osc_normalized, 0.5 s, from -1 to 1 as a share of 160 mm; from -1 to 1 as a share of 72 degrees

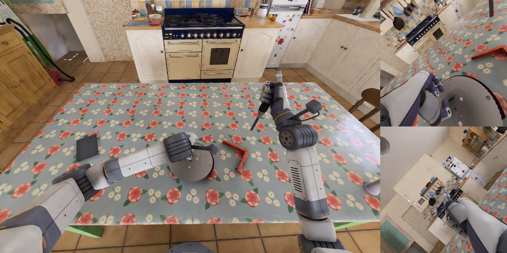R 600 -233 1114, 65 75 12, 73 -66 17, 0, tips 54 100 78, 23 40 58, 5 35 56, -11 31 51, -27 35 64. L 481 -1 862, 5 -4 -100, -99 12 -5, 9, tips 17 -30 107, 18 -64 108, 6 -43 74, -10 -40 66, -21 -39 60. Base. Camera 130 1 1390, 68 0 -73, 0 -100 0

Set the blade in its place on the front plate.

[-0.009, -0.284, -0.428, -0.051, 0.027, -0.001, 1.00, 0.000, 0.000, 0.000, 0.000, 0.000, 0.000, 0.000, 0.000, 0.000, 0.000, 0.000, 0.000, 0.000, 0.000, 0.000, 0.000, 0.000, 0.000, 0.000, 0.000, 0.000, 0.81, 0.000, 0.000, 0.000, 0.000, 0.000, 0.000, 0.000, 0.000, 0.000, 0.000, 0.000, 0.000, 0.000, 0.000, 0.000, 0.000, 0.000, 0.000]
